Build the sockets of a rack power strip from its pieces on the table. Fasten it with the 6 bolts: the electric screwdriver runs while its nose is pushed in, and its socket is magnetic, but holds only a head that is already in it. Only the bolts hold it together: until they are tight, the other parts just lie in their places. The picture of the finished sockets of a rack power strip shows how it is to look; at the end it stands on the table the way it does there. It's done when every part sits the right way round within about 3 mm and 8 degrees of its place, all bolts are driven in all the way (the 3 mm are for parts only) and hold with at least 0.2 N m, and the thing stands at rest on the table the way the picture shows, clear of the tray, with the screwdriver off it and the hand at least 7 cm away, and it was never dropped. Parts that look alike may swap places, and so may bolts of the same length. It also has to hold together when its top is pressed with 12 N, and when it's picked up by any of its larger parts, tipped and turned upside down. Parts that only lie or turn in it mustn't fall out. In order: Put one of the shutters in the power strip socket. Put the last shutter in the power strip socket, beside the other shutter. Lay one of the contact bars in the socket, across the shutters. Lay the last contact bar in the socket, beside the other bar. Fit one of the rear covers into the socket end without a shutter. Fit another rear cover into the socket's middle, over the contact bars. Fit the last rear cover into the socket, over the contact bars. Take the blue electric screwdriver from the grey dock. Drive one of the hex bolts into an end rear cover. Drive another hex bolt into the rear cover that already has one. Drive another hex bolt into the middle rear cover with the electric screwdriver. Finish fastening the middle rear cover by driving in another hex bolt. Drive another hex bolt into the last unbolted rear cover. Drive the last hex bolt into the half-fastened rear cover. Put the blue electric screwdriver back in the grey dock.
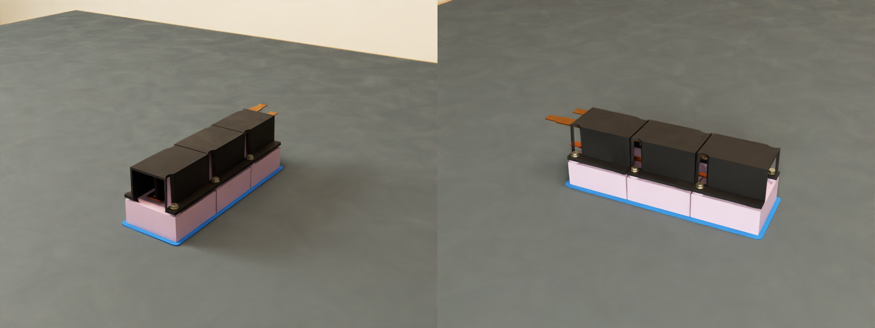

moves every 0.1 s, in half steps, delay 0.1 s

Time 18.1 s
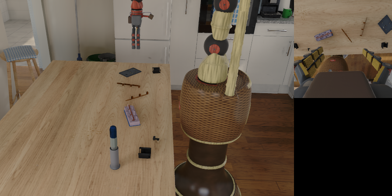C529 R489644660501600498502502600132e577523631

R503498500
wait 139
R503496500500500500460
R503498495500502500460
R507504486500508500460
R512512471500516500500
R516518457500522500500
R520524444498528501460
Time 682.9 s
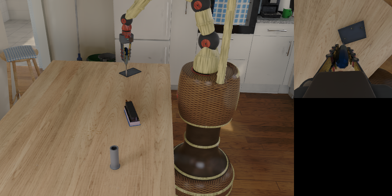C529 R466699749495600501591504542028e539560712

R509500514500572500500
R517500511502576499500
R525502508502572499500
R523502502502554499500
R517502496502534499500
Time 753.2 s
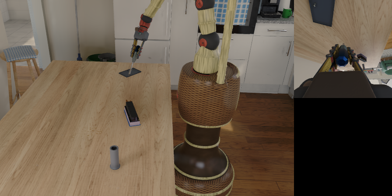C529 R483690735474583450590503456028e554556721

R490472396515494493500
R492470394515496493500
R495470395515496493500
R495470395515494493500
R496474396515494493500
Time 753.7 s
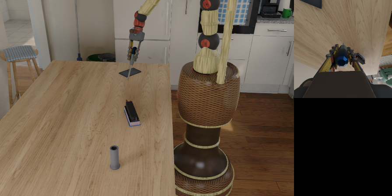C529 R481684707482591463592502461028e559547701

R495476395513494494500
R496480393512494492500
R498480392515496493500
R497480395515496493500
R499480396513494494500
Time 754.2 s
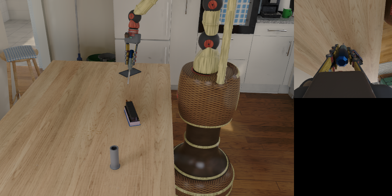C529 R479680679490597477594501465028e562542686

R497484395513494494500
R499492393513496494500
R499494393513496494500
R500492395513496494500
R503496398513494494500
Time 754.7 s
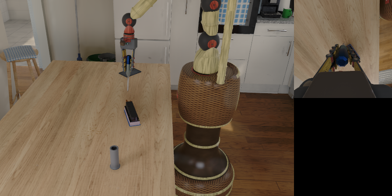C529 R478678647498600493595500470028e559543673

R503500398515494496500
R502504397515496496500
R502506394513496494500
R502508404512496495500
R501510421510496497500
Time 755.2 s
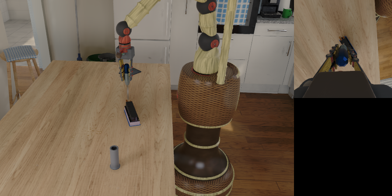C529 R478681620502600508597500474028e550549657

R502506443506498498500
R502502465503498497500
R501498486
hold
R501494502
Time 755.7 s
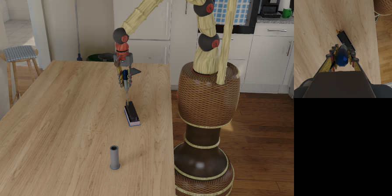C529 R478682613504599511597499475028e547552651

hold
R501494502501500502500
R501496502
hold
hold
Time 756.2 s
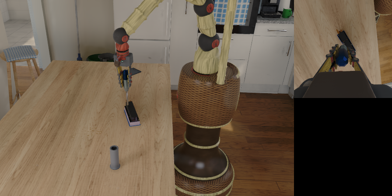C529 R478682613503599511597499475028e547553650

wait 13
R500498503
R495504504
R493514504
R494522502
R498526501
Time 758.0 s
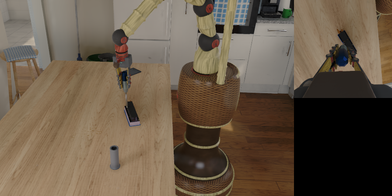C529 R477686614503599511597499475028e545554649

R504522502
R505512503
R504504505
R504500505
R503498503
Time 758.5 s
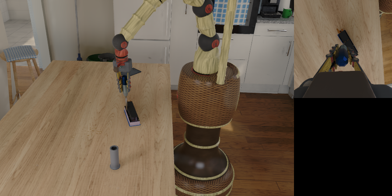C529 R477691614503599511597499475028e543556648

hold
hold
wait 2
R503496503
R504500502
R504502502
